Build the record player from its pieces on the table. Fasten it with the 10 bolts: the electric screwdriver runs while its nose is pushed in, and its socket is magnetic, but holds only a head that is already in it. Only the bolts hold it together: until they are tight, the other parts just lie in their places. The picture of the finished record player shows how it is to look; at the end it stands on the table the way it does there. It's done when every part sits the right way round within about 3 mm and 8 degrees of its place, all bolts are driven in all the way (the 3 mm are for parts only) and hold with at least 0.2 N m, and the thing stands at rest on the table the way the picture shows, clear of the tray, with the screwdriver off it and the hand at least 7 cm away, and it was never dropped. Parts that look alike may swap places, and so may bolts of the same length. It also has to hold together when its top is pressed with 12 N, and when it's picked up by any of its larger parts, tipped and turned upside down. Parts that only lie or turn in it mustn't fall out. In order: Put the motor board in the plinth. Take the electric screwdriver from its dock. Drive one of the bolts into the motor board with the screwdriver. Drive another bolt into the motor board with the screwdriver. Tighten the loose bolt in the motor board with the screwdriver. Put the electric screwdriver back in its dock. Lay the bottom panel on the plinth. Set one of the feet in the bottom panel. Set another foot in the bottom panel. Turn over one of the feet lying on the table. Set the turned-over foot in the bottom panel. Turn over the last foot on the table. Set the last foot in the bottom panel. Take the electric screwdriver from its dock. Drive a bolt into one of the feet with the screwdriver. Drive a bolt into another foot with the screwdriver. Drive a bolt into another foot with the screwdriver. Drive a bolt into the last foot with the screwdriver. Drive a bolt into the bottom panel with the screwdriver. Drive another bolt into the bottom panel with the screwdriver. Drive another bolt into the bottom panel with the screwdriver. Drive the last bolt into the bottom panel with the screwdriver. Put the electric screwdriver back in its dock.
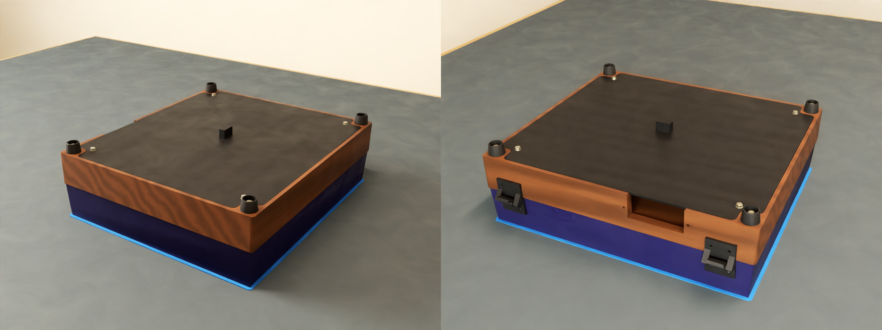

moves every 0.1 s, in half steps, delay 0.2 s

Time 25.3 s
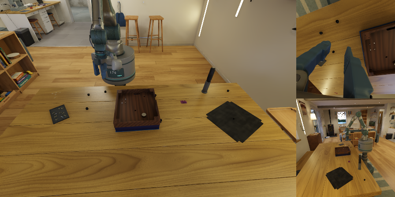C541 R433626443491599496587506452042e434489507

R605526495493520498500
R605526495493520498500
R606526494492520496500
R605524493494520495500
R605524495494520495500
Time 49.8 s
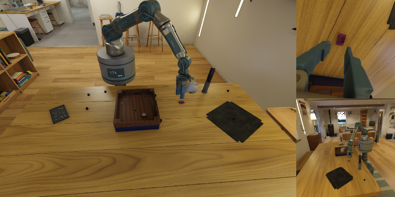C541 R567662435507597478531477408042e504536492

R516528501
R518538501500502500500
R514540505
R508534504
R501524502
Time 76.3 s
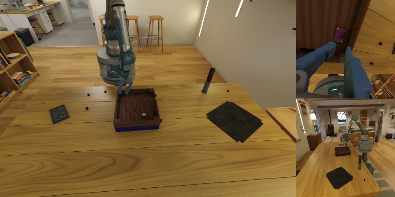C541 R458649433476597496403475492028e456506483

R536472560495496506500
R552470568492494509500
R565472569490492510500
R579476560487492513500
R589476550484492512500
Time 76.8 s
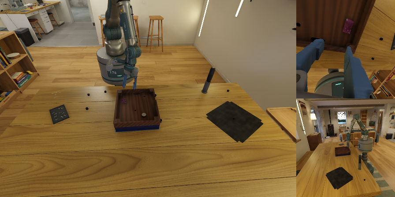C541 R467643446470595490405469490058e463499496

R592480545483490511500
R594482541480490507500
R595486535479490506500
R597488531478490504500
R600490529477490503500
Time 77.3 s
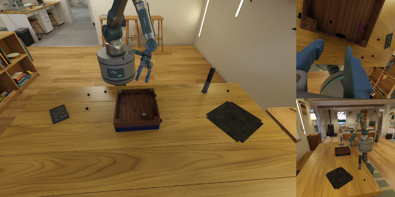C541 R488639457463589474409459488058e476499507

R601492526474490499500
R604494524473488498500
R604496524472488496500
R607496524474488495500
R607494521474488492500
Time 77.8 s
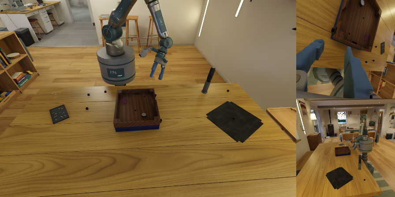C541 R514637464464580452411455490058e491505518

R607494519474486489500
R607494519475486487500
R606496520473486485500
R604496521475484484500
R604498521475484481500
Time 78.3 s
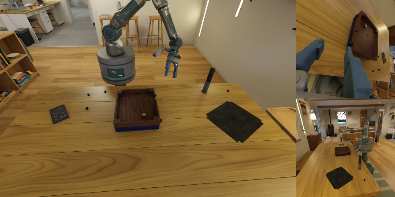C541 R543636469475568432410458491058e505514528

R606496520477484480500
R609496520477484480500
R610496522479482479500
R611496523479482476500
R613496522482482473500
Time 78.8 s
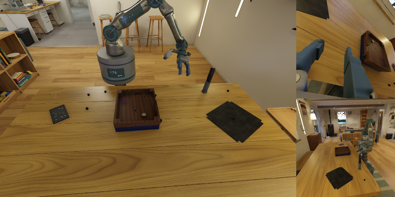C541 R573636475496553415405472487058e518528537

R613496522484482472500
R610494522484480472500
R600496519486480475500
R587498514489482479500
R564500509492488483500
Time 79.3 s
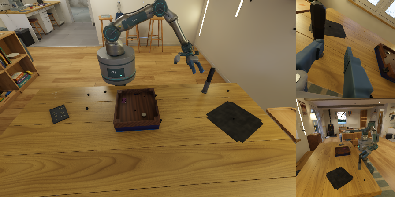C541 R603635480520538409404491475058e525542542

R542500508496490488500
R519498505498494494500
hold
hold
hold
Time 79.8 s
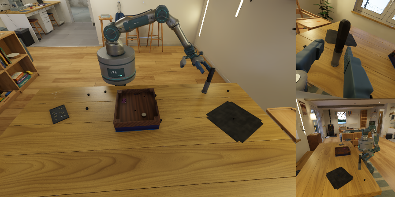C541 R615636482530531410405500468058e528549543

hold
hold
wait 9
R500498497499498498500
R501502489499496498500
R505508476500492500500
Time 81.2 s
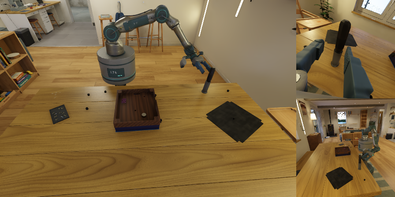C541 R615636482531530410406500467058e528549543

R506512462500488500500
R511514451499486498500
R515512451499490498500
R517508457499494498500
R518500464
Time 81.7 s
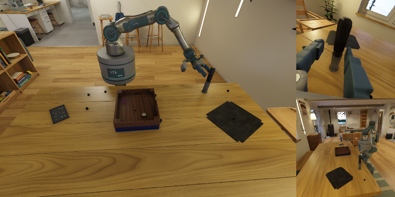C541 R618640472539530413409500459058e528551536

R516498468500498500500
R516498475
R512500483
R507498492
R503496500
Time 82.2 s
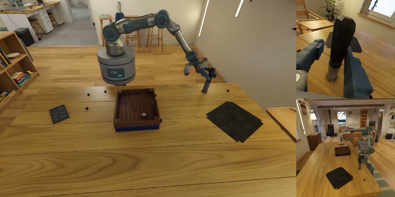C541 R623641464540530413409500458058e529555531

R500496503
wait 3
R498496501502500499460
R498496501502500499460
R498496501500500500460
R500496503500500500464
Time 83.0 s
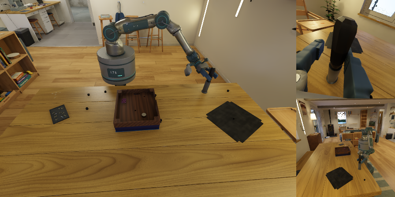C541 R624641464541530414409501458036e529555531

hold
R498496504499500498500
hold
hold
R498498501
hold
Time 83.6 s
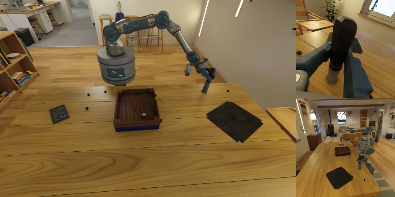C541 R624641464541530414409501458031e529556531

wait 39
R498492501
R498482501
R498464501
R498444504
R497430502
R497424502
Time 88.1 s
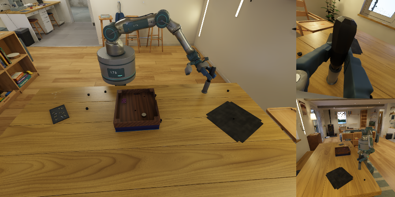C541 R624635464541529414410500457031e528552531

R496422498
R497420500
R491428489500502500500
R482440473500504500500
R468458449500506500500
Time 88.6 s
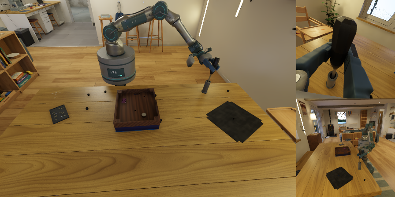C541 R624619464541530414409501457031e524541532

R456472430500510500500
R448484416502510499500
R445492411502512499500
R438494409500512500500
R435496411501512502500
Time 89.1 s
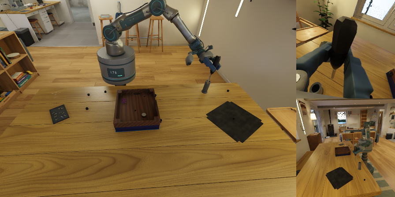C541 R613611445534531411406501465031e518533523

R433496413503512500500
R433496413502514499500
R428496416500514500500
R424496420501512502500
R419496424501512502500
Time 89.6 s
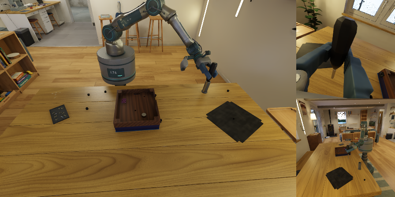C541 R596612421523532408403500475031e513532511

R417498425502512499500
R415500429502514499500
R412500428503514500500
R409500431503514500500
R408498432502512499500
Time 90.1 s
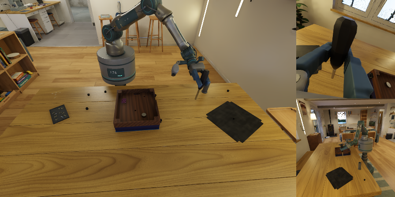C541 R576613402513533407401500486031e505529501

R407496438500512500500
R405494439501514502500
R405498442503514500500
R403500443503514500500
R401500447502512499500
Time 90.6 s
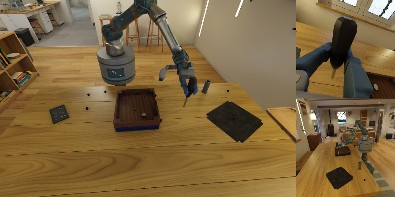C541 R555613386504535406400500496031e498527493

R401498450502512499500
R396496453503514500500
R393494456503514500500
R391496460503514500500
R392498464502514499500
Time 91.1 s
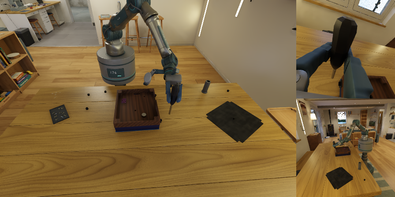C541 R527614371492537407400499508031e486524483

R393496466502514499500
R390498468503514500500
R388500472504514499500
R386502476503514498500
R385502482502514499500
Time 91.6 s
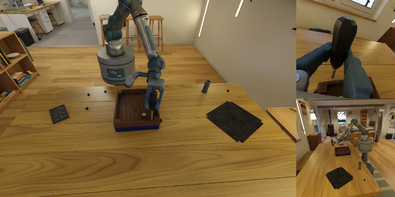C541 R502615362482539410402499519031e477522478

R385502482503514500500
R388502485504514499500
R387500488503514498500
R387500494502514499500
R386500499502514499500
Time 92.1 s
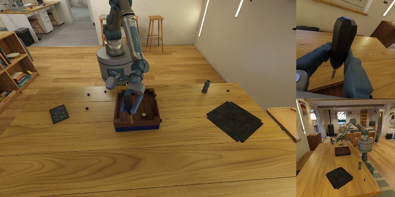C541 R473616357472542414405499530031e466520473

R386500502503516498500
R382498504503516498500
R383498509504514499500
R387498514504514499500
R389498517503516498500
